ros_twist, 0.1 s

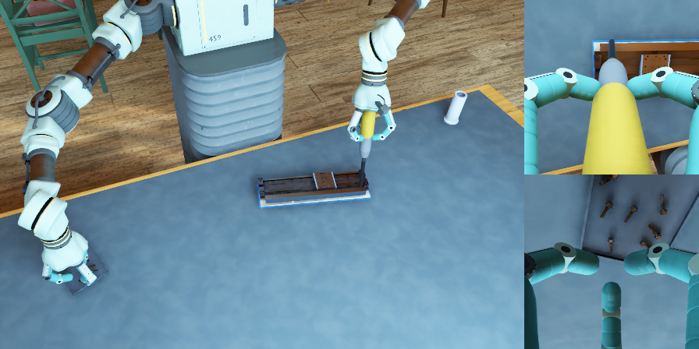R 547 -537 41, 1 0 -100, -8 100 0, 25, tips 0 -20 133, 18 10 133, -18 10 133. L 512 229 197, 26 -9 -96, 23 -96 15, 24, tips 0 23 132, 17 -9 132, -16 -9 132. Base. Camera 1218 -331 986, -63 24 -73, 36 93 0

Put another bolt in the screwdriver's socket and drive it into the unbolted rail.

right_twist: {linear: {x: 0.000, y: 0.000, z: 0.000}, angular: {x: 0.00, y: 0.00, z: 0.00}}
right_gripper: {position: 0.025}
right_thumb: {thumb_x: 0.000, thumb_y: 0.000, thumb_z: 0.000}
right_index: {index_x: 0.000, index_y: 0.000, index_z: 0.000}
right_middle: {middle_x: 0.000, middle_y: 0.000, middle_z: 0.000}
left_twist: {linear: {x: -0.003, y: 0.001, z: 0.000}, angular: {x: 0.00, y: 0.00, z: 0.00}}
left_gripper: {position: 0.009}
left_thumb: {thumb_x: 0.000, thumb_y: 0.000, thumb_z: 0.000}
left_index: {index_x: 0.000, index_y: 0.000, index_z: 0.000}
left_middle: {middle_x: 0.000, middle_y: 0.000, middle_z: 0.000}
cmd_vel: {linear: {x: 0.000, y: 0.000}, angular: {z: 0.00}}
